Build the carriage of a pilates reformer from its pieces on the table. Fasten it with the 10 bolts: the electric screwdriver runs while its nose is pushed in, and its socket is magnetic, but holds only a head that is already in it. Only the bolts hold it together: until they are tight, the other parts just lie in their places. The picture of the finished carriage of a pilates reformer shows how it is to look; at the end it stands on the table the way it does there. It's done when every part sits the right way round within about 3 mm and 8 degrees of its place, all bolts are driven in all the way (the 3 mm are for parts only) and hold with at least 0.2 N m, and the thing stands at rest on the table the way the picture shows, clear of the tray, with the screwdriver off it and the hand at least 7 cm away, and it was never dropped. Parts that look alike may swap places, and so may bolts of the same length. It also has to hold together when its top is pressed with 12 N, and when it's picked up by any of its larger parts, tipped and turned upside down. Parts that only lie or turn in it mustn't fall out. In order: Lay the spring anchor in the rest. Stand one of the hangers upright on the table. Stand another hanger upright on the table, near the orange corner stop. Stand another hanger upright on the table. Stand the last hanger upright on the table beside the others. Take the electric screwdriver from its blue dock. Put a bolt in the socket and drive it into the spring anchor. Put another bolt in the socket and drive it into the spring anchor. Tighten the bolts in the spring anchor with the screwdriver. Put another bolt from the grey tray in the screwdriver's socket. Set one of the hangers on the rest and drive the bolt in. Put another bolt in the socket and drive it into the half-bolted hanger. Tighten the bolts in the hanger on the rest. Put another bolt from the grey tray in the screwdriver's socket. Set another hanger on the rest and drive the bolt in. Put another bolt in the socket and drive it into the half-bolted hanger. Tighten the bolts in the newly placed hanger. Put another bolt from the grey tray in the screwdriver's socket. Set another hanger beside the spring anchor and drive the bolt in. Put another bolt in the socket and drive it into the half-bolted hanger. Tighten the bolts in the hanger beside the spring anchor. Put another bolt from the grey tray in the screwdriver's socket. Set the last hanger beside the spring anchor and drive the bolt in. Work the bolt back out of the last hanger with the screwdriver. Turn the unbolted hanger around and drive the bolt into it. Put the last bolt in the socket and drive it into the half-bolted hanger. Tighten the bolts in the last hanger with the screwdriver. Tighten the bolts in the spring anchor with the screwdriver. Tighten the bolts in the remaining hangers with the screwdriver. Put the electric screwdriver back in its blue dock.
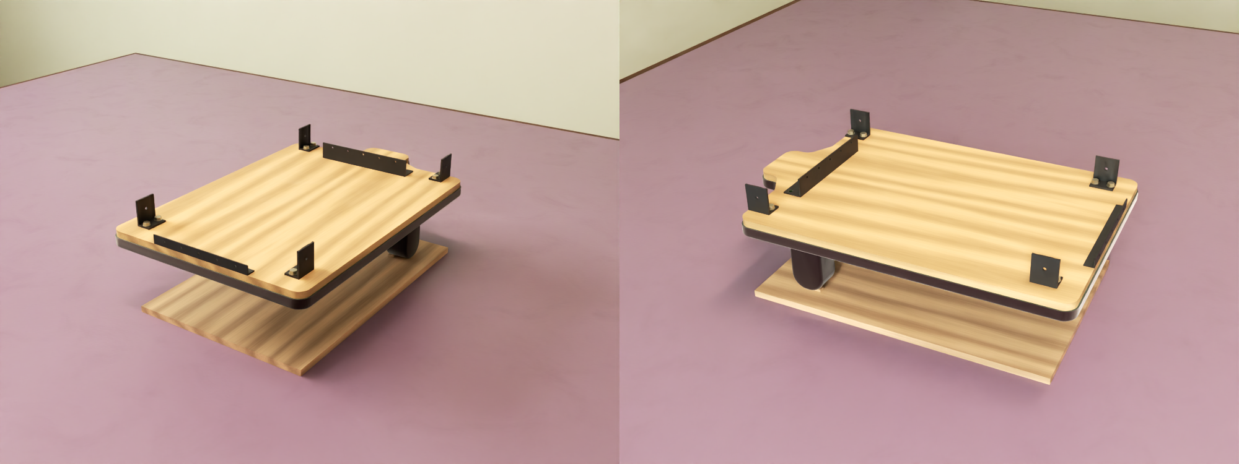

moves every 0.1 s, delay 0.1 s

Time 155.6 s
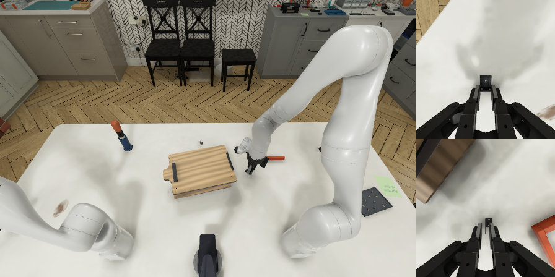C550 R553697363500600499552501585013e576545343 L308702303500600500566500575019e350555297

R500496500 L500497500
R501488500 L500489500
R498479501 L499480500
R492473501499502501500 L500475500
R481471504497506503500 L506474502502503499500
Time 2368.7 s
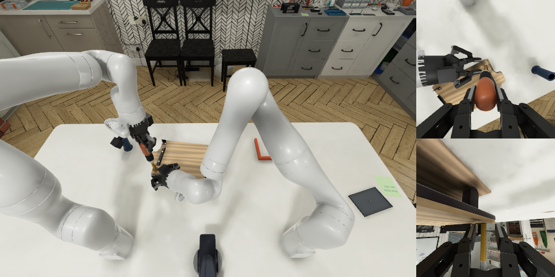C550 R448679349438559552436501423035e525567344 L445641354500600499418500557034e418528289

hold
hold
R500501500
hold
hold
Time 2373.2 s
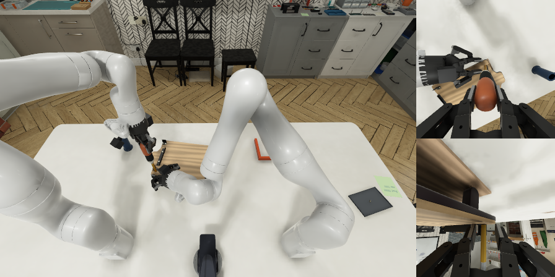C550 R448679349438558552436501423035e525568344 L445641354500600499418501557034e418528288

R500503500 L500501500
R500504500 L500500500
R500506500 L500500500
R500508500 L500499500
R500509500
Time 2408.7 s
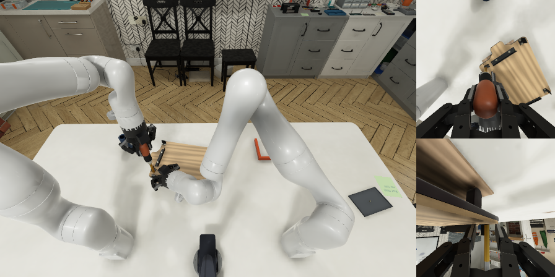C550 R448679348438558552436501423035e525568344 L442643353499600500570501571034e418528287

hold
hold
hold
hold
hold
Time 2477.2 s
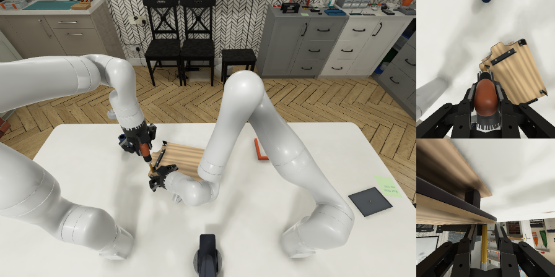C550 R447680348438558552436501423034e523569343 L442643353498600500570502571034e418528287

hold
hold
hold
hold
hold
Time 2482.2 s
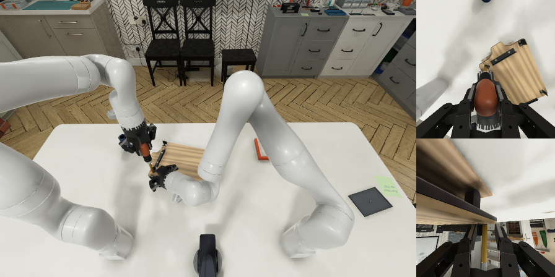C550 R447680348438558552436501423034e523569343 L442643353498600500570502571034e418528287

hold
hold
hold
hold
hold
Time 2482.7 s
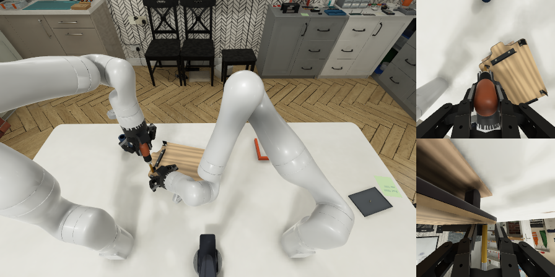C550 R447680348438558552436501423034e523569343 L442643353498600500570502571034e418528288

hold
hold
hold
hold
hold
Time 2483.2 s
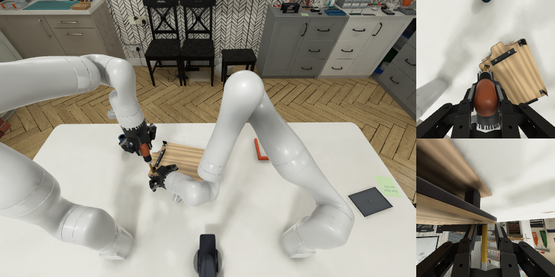C550 R447680348438558552436501423034e523569343 L442643353498600500570502571034e418528287

hold
hold
hold
hold
hold
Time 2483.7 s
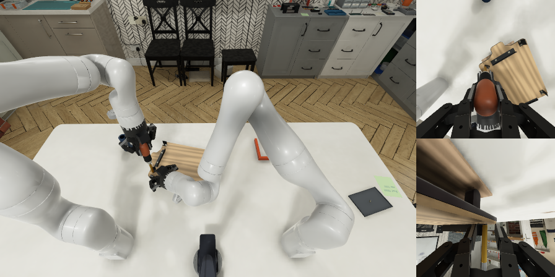C550 R447680348438558552436501423034e523569343 L442643353498600500570502571034e418528288

hold
hold
hold
hold
hold
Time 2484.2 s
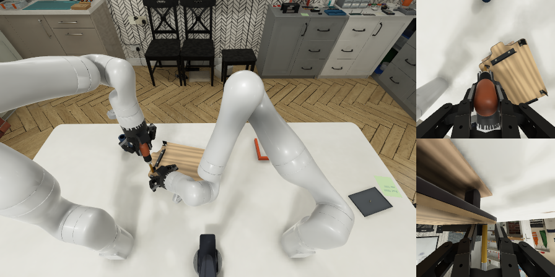C550 R447680348438558552436501423034e523569343 L442643353498600500570502571034e418528288

hold
hold
hold
hold
hold
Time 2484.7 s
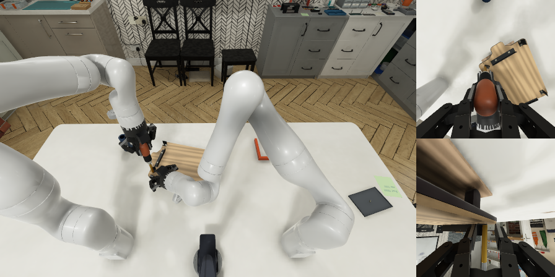C550 R446680348438558552436501423034e523569343 L442643353498600500570502571034e418528288

hold
hold
hold
hold
hold
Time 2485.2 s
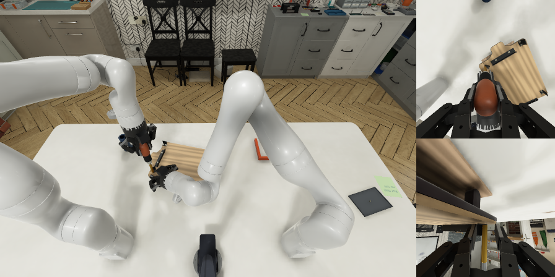C550 R446680348438558552436501423034e523569343 L442643353498600500570502571034e418528287

hold
hold
hold
hold
hold
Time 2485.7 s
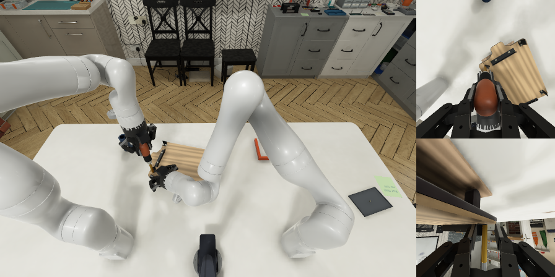C550 R446680348438558552436501423034e523569343 L442643353498600500570502571034e418528287

hold
R501502500
L501497500
R501503500
R501504501 L501496500
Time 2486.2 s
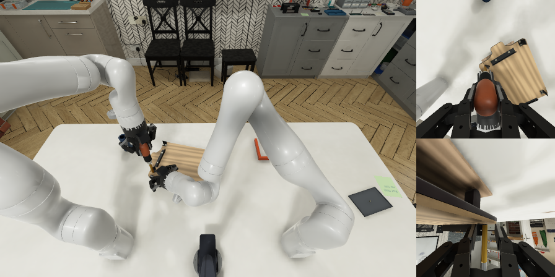C550 R447680348438558552436501423034e523569343 L442643353498600500570502571034e418528288

R501505501
R502505500 L501495500
R502506500
R502507500
R501508500 L501494500
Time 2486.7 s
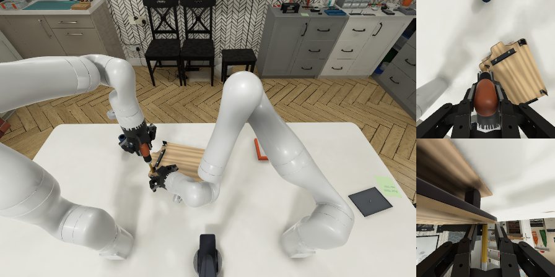C550 R447680348437557553436501423034e523569343 L442643353498600500570501571034e418528287

R501509499
hold
hold
hold
hold
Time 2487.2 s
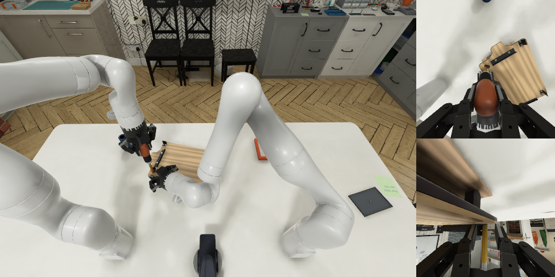C550 R446680348437557553436502423034e522570343 L442643353498600500570501571034e418528287

hold
hold
hold
hold
hold
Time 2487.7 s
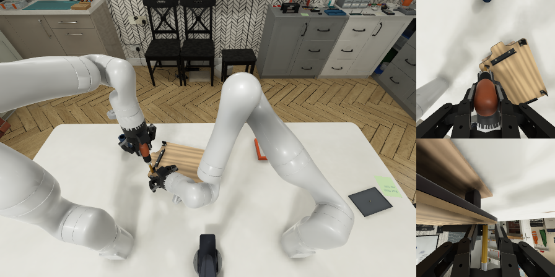C550 R446680348437557553436502423034e522570343 L441643353497600500570502571034e418528287

hold
hold
hold
hold
hold
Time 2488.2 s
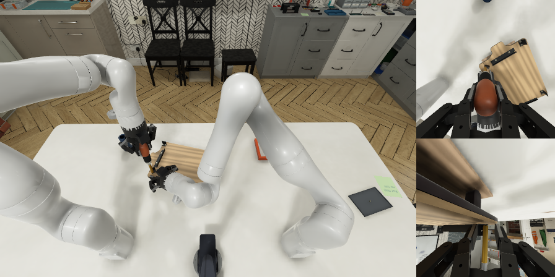C550 R446680348437557553436502423033e522570343 L441643353497600499570502571034e418528288

hold
hold
hold
hold
R502509500 L502493501
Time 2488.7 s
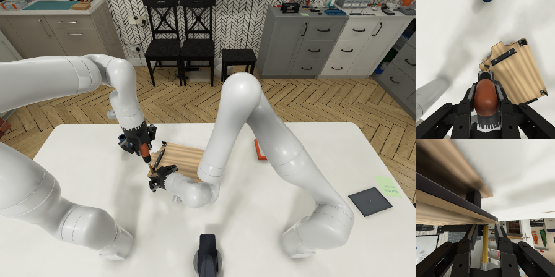C550 R446680348437557553436502423033e522570343 L441643353497600499570503571034e418528288

R503510500
R503511500 L502492501
R503512499
R503513500 L502491501
R503514500 L502491501
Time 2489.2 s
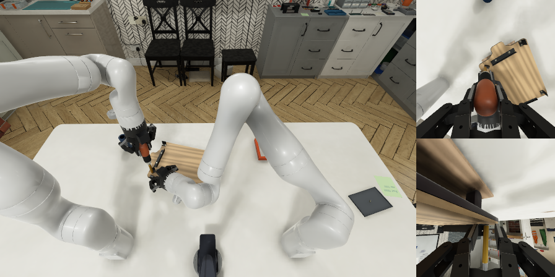C550 R446680348437556554436502423033e522570343 L441643353497600499570503571034e418528288

R504515500 L502490501
R504516499
R504517499 L502489501
R504518499
hold
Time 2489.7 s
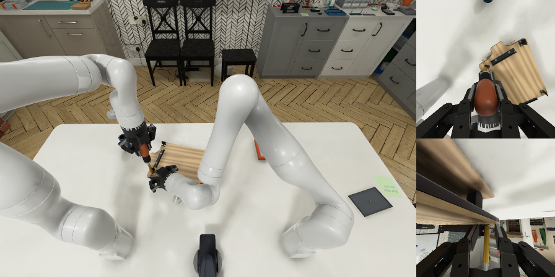C550 R446680348436555554436502423033e521571343 L441643352496600499570503571034e418528288

R505518499
hold
hold
hold
hold
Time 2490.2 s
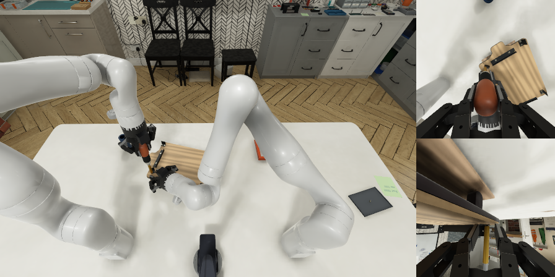C550 R446680348436555554437502423033e521572343 L441643352496600499570503571034e418528288

hold
R506516499
R505518500
R506516499
hold
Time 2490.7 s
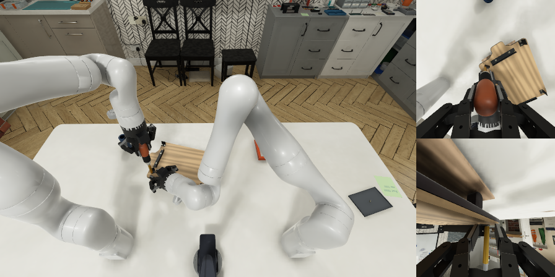C550 R446680348436555554437502423033e521572343 L441643352496600499570503571034e418528288

R505515499
hold
hold
hold
hold
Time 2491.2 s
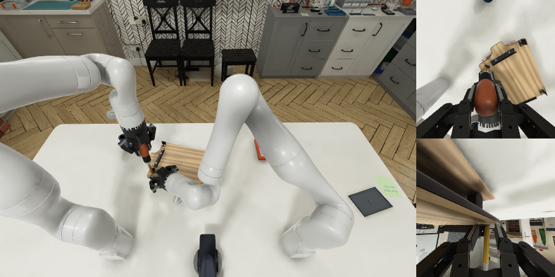C550 R446680348436555554437502423033e521571343 L441642352497600499570503571034e418528287

hold
hold
R505517499
R504519499 L503489503
R504520499
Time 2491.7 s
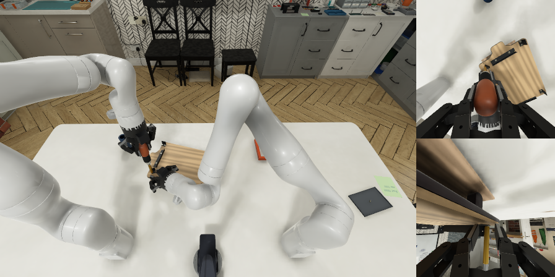C550 R446680348436555554437502423033e521571343 L441642352497600499570503571034e418528287

hold
R505520499
R506519498 L503488502
hold
R506520498 L503487503
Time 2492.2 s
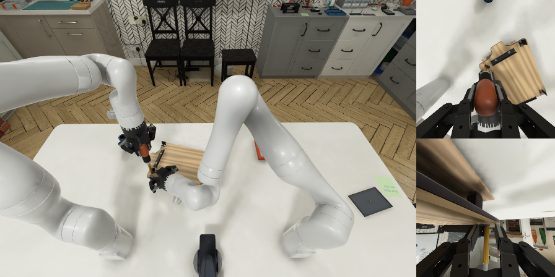C550 R446680348436555554437502423034e520572343 L441642352496600499570503571034e418528288

hold
R505523499
R506521498
hold
hold
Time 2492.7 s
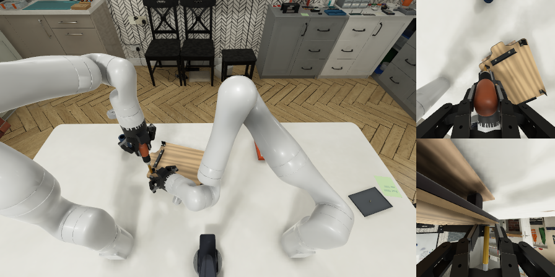C550 R446680348436554554437503423034e520572343 L441642352496600499570504571034e418528288

hold
hold
hold
hold
hold
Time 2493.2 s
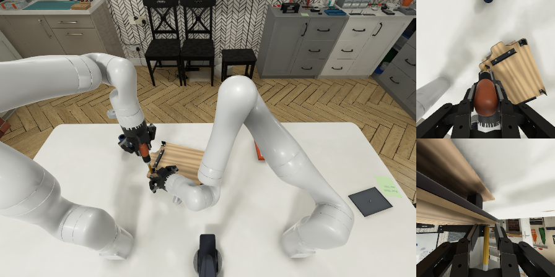C550 R446680348436554554437503423034e520572343 L441642352496600499570504571034e418528288

hold
hold
hold
hold
hold
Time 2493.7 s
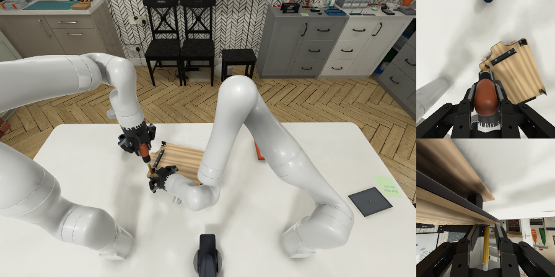C550 R446680348436554554437503423034e520572343 L441642352496600499570504571034e418528288

hold
hold
hold
hold
hold
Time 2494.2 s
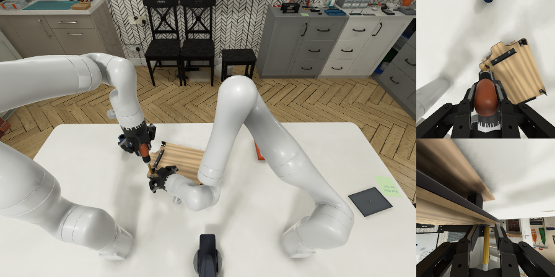C550 R446680348436554554437503423034e520572343 L441642352497600499570503571034e418528288

hold
hold
hold
hold
hold
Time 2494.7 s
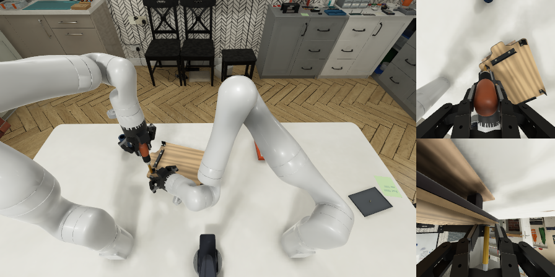C550 R446680348436554554437503423034e520572343 L441642352496600499570504571034e418528288

hold
hold
hold
R506523499
R506521499
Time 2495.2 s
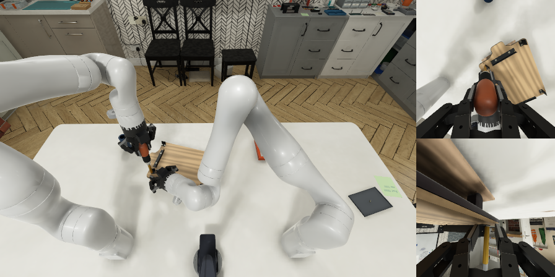C550 R446680348436554554437503423034e520572343 L441642352496600499570503571034e418528288

hold
hold
R506523499
R506521498
hold
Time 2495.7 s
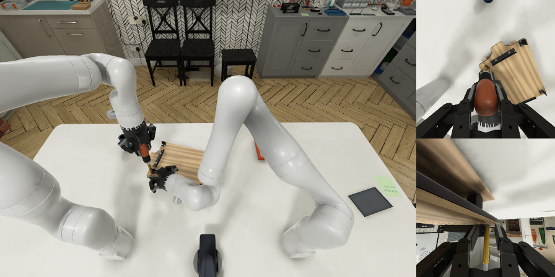C550 R446681348436554554437503423034e520572343 L441642352496600499570503571034e418528288

hold
R506523499
R507521498
hold
hold
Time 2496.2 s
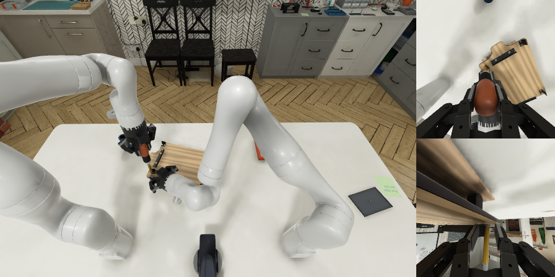C550 R446680348436554554437503423034e520572343 L441642352496600499570503571034e418528288

hold
hold
R506521498
hold
hold
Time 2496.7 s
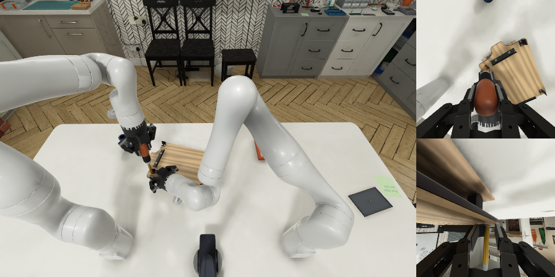C550 R446680348436554554437503423034e520572343 L441642352496600499570504571034e418528288

hold
hold
hold
hold
hold
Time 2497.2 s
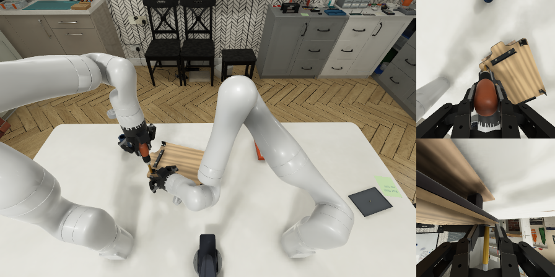C550 R446680348436554554437503423034e520572343 L441642352496600499570503571034e418528288

hold
hold
hold
hold
hold
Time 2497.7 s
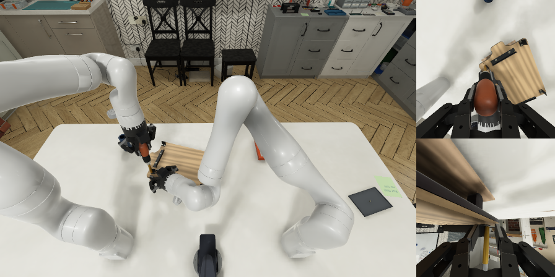C550 R446680348436554554437503423034e520572343 L441642352496600499570504571034e418528288

hold
hold
hold
hold
hold
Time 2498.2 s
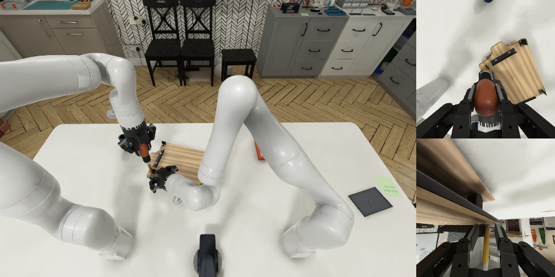C550 R446680348436554554437503423034e520572343 L441642352497600499570503571034e418528288

hold
hold
hold
R506523499
hold
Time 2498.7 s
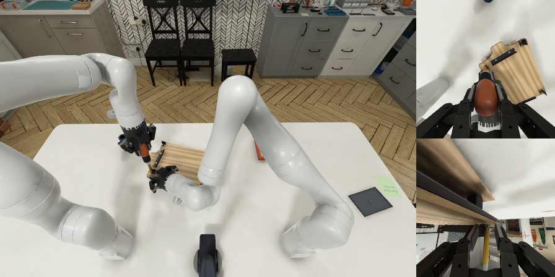C550 R446680348436554554437502423034e520572343 L441642352497600499570503571034e418528288

R506520498
hold
hold
R506519498 L503489503
R506517499 L503490503
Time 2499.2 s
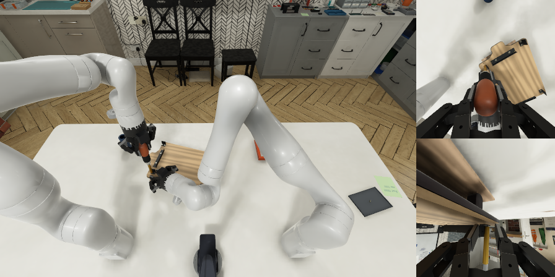C550 R446680348436555554437503423034e520572343 L441642352497600499570503571034e418528288

R505515499 L503491503
R505512500 L503492503
R503512500 L503493502
R502509500 L502494502
R502507499 L502495501
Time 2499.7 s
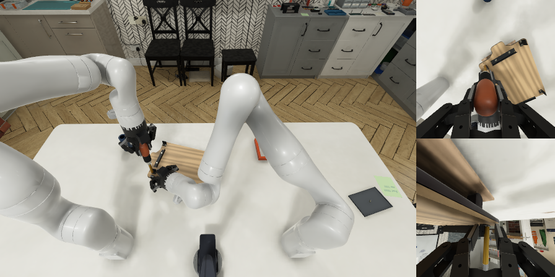C550 R447681348437556554436502423033e522571344 L442643353497600499570503571034e418528288

R500500500500500500500 L500499500500500500500
hold
hold
hold
hold
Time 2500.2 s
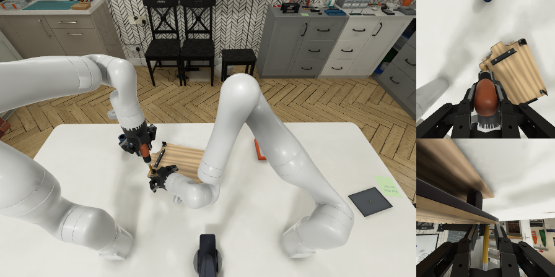C550 R446681348437556553437503423033e522571343 L442643353497600499570503571034e418528288

hold
hold
hold
R501501501 L500497500500500499500
R502502501498501499500 L501495501501500498500
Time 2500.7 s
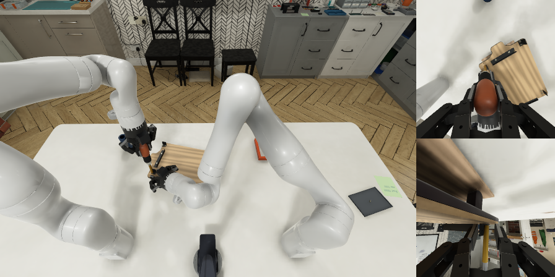C550 R446681348437556553437502423033e522571343 L441643353497600499570503571034e418528288

R502503501497501499500 L501494502501500497500
R502501501 L502495502
R501501500 L502497502
hold
hold
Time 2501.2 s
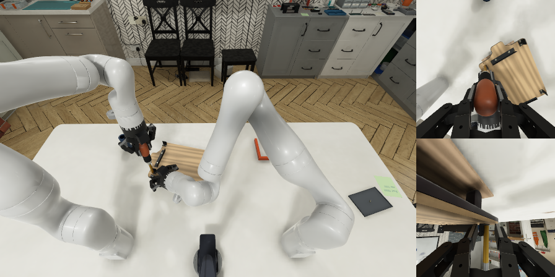C550 R447680348438558553436501423033e523569343 L441643353498600500570501571034e418528287

hold
hold
hold
hold
hold
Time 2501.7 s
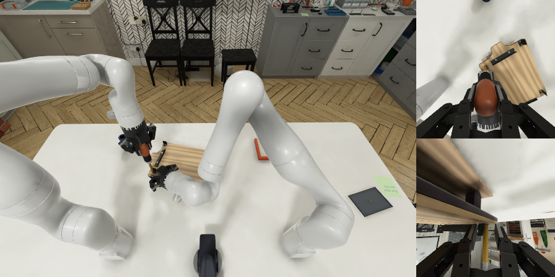C550 R447680348438558553436501423034e523569344 L441643353498600500570502571034e418528287

hold
hold
hold
hold
hold
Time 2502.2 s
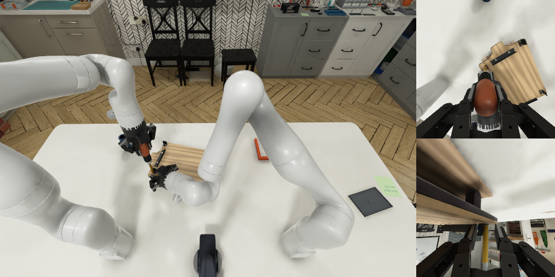C550 R447680348438558553436501423034e523569344 L441643353498600500570502571034e418528287

hold
hold
hold
hold
hold
